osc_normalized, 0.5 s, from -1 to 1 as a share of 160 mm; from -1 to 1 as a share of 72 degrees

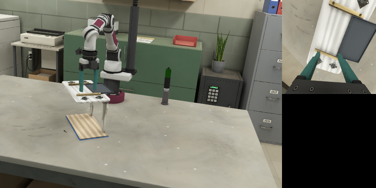R 495 23 223, 0 0 -100, -78 63 -1, 60. Camera 1778 473 669, -94 -15 -32, -19 98 9

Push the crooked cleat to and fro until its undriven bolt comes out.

[-0.572, 0.094, 0.007, -0.004, -0.004, -0.157, -0.51]
